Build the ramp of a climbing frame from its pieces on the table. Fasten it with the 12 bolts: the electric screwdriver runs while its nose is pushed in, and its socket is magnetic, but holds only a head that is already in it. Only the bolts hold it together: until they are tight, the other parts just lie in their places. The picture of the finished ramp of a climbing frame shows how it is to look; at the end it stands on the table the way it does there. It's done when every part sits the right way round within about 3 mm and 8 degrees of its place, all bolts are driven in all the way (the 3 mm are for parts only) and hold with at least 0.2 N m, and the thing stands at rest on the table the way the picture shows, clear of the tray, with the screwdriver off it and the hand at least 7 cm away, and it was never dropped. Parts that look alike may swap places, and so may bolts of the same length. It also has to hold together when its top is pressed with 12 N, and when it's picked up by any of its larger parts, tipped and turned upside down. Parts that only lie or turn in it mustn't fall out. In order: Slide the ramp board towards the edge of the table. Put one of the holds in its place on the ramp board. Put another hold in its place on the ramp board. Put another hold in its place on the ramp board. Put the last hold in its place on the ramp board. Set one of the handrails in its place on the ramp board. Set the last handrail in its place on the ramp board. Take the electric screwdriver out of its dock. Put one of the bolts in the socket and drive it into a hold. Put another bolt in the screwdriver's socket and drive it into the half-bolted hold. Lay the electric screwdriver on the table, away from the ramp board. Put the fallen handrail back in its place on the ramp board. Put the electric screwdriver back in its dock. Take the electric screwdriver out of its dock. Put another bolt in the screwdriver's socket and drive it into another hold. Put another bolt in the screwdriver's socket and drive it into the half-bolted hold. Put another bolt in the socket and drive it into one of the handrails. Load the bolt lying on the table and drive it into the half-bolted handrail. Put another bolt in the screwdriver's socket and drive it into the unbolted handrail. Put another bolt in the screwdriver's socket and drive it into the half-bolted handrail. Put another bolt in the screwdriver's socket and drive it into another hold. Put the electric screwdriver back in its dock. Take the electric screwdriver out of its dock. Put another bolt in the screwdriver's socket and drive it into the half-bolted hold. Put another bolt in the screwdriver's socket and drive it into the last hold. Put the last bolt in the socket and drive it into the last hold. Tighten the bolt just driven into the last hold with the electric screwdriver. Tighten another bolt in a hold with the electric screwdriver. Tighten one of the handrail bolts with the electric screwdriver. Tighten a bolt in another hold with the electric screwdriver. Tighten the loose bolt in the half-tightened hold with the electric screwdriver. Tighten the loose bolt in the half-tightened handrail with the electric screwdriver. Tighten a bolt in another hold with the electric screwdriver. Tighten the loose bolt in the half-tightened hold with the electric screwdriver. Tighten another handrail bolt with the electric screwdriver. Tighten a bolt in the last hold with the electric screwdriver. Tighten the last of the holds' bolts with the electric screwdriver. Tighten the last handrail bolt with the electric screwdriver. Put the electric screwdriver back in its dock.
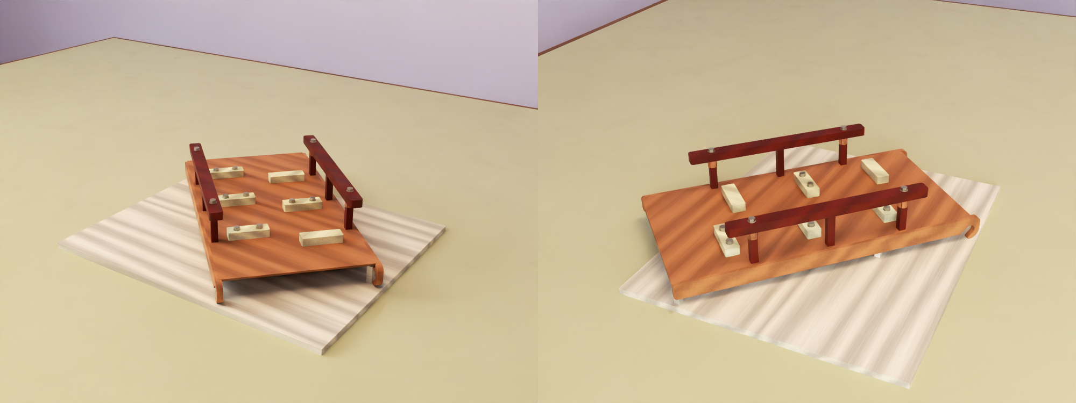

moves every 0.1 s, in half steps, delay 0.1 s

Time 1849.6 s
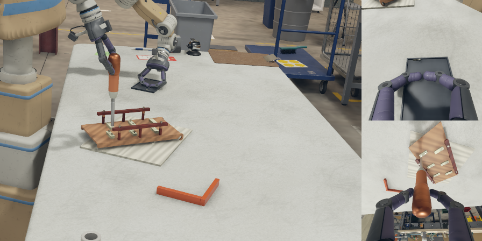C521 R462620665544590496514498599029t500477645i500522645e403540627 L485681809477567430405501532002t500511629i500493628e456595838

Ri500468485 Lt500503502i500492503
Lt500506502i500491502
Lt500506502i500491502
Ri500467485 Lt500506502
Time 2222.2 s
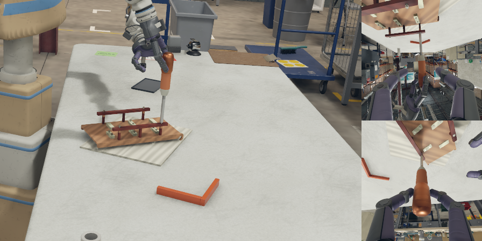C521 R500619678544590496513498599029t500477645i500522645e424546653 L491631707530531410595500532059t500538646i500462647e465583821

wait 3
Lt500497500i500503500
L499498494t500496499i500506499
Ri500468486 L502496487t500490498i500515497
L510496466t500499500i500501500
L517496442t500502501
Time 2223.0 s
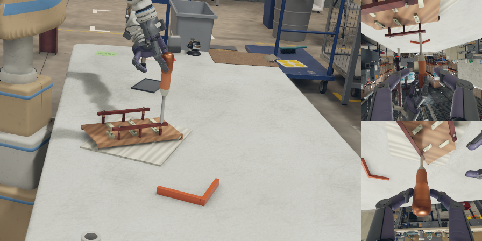C521 R500619678544590496513498599029t500477645i500522645e424546653 L491631707530531410595500532052t500535646i500466646e465584820

L522498423
L525498416t500499500i500499500
L520498425i500501500
L515498440
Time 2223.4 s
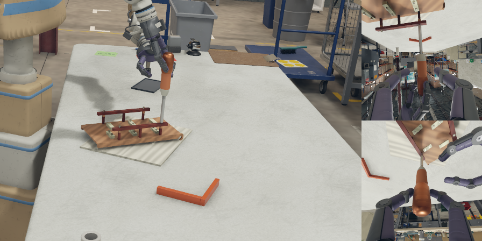C521 R500619678544590496513498599029t500477645i500522645e424546653 L496631691530530410595500531051t500534646i500466647e464585805

L512498455
L512496465i500501500
L508496476
L502498487
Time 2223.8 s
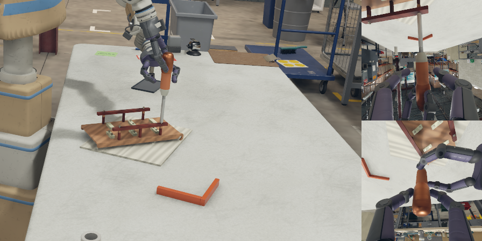C521 R500619678544590496513498599029t500477645i500522645e424546653 L500631681530530410595500531049t500533646i500467647e460586793

hold
hold
hold
L498496502
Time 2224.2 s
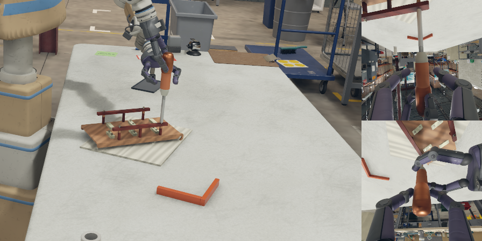C521 R500619678544590496513498599029t500477645i500522645e424546653 L500631679530531410595500532048t500533646i500468647e459587791

Ri500468485
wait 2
Lt500498500i500504500
Lt500492499i500512498
Lt500486497i500520495
Lt500501500i500498500
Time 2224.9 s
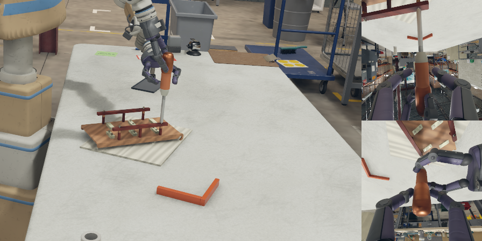C521 R500619678544590496513498599029t500477645i500522645e424546653 L500631679530531410595500532036t500528645i500475646e459587791

Lt500501501i500498501
Lt500503502i500494502
Lt500497501i500502501
Lt500498500i500500501
Lt500494498i500510498
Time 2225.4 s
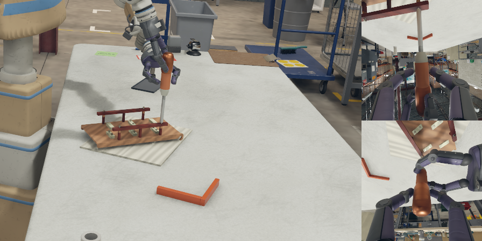C521 R500619678544590496513498599029t500477645i500522645e424546653 L500631679530531410595500532034t500526646i500475646e459587791

Lt500486495i500521493
Lt500481493i500528488
Lt500489497i500516494
hold
Lt500482493i500526488
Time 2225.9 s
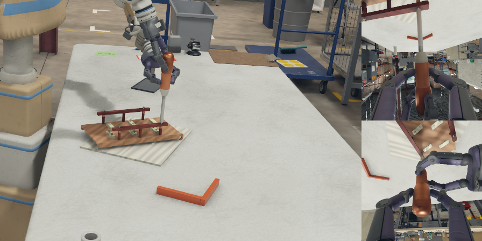C521 R500619678544590496513498599029t500477645i500522645e424546653 L500631679530531410595500532024t500521645i500481645e459587791

Lt500478491i500531485
Lt500477490i500532484
Lt500477490i500533484
hold
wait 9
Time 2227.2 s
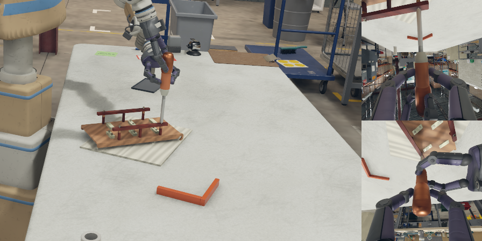C521 R500619678544590496513498599029t500477645i500522645e424546653 L500631679530531410595500532023t500521645i500481645e459587791

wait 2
R498500502
R498502502 L496498503
R498504502 L496500503
R496506501 L496502501
hold
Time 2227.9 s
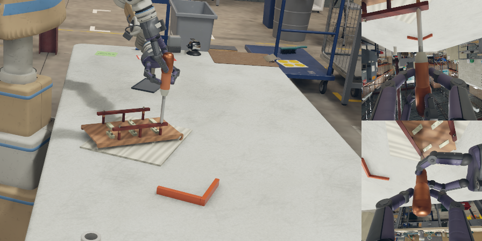C521 R500619678544590496513498599029t500477645i500522645e424546653 L500631679530531410595500532023t500521645i500481645e459587791

L496500503
R498502502
hold
R498502502 L496500503
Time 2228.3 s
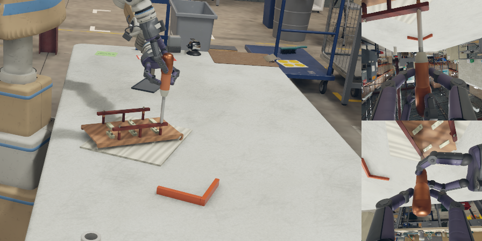C521 R500619678544590496513498599029t500477645i500522645e424547653 L500632679530530410595500532023t500521645i500481645e459587790

hold
L496500501
R498502500 Li500532484
hold
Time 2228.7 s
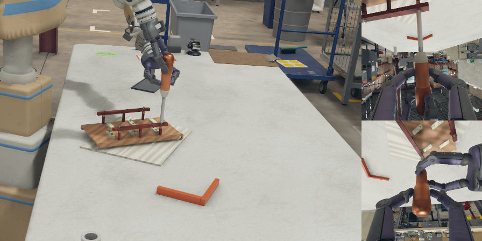C521 R500619678544590496513498599029t500477645i500522645e424547653 L500632679530530410595500532023t500521645i500481645e459587790

R496502503
hold
hold
hold
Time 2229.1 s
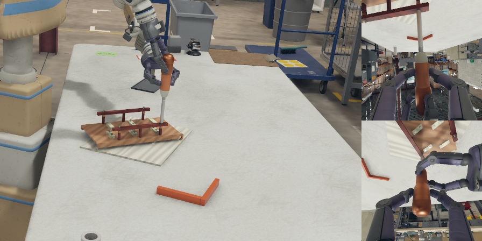C521 R500620678544590496513498599029t500477645i500522645e424547653 L500632679530531410595500532023t500521645i500481645e459587790

R498502502
hold
hold
L496498501
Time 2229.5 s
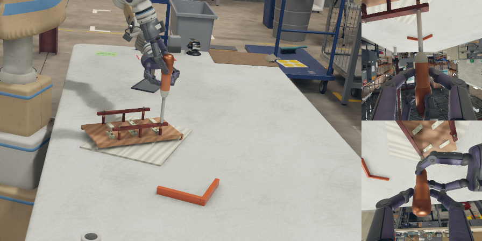C521 R500620678544590496513498599029t500477645i500522645e424547653 L500632679530531410595500532023t500521645i500481645e459587790

R496502503
L496498503
hold
hold
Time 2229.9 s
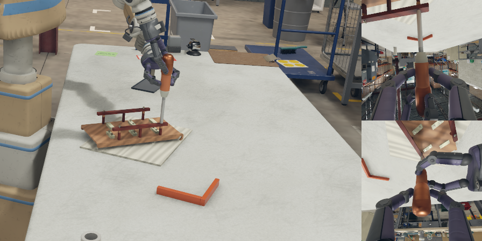C521 R500620678544590496513498599029t500477645i500522645e424547653 L500632679530531410595500532023t500521645i500481645e459587790

hold
R498502500i500469486 Li500533483
Rt500523490 L496498503
hold
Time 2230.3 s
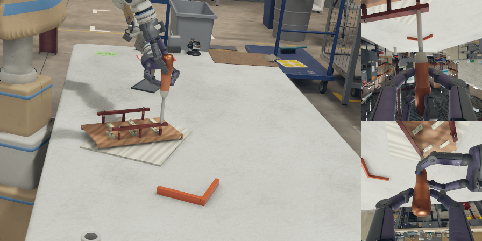C521 R500620678544590496513498599029t500477645i500522645e424547653 L500632679530531410595500532023t500520645i500481646e459587790

L496498503
Ri500468486
hold
hold
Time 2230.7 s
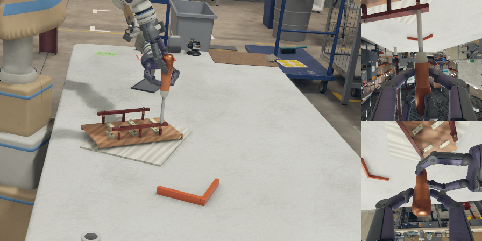C521 R500620678544590496513498599029t500477645i500522645e424547653 L500632679530531410595500532023t500521645i500481646e459588790

hold
hold
hold
hold
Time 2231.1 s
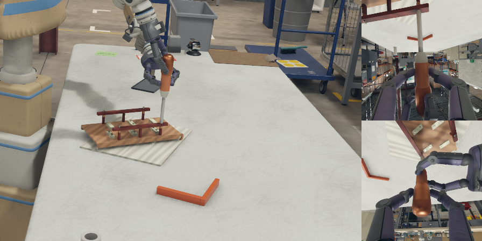C521 R500620678544590496513498599029t500477645i500522645e424547653 L500632679530531410595500532023t500521645i500481646e459588790

hold
hold
hold
hold
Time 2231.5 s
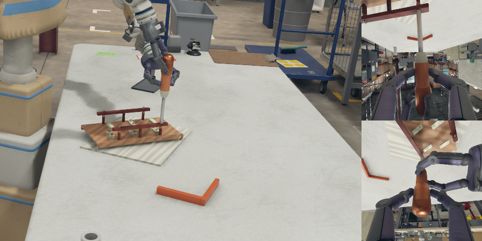C521 R500620678544590496513498599029t500477645i500522645e424547653 L500632679530531410595500532023t500521645i500481646e459588790

hold
hold
hold
R498496500 L496492501
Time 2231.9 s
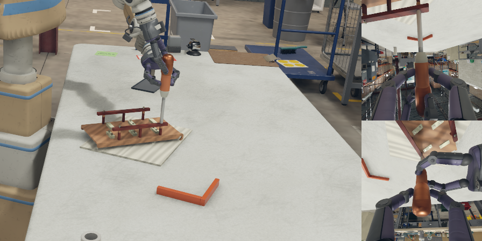C521 R500620678544590496513498599029t500477645i500522645e424547653 L500632679530531410595500532023t500521645i500481646e459588790

R496492501 L496488501
hold
R496496503 L496492503t500482493i500525489
Lt500494498i500509497
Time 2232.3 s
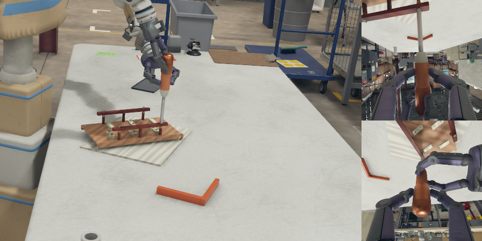C521 R500619677544590496513498599029t500477645i500522645e424547653 L500631679530531410595500532023t500521645i500481646e459587790

Lt500501500i500499500
Lt500503500i500497500
Lt500504500i500495500
Lt500508500i500490500
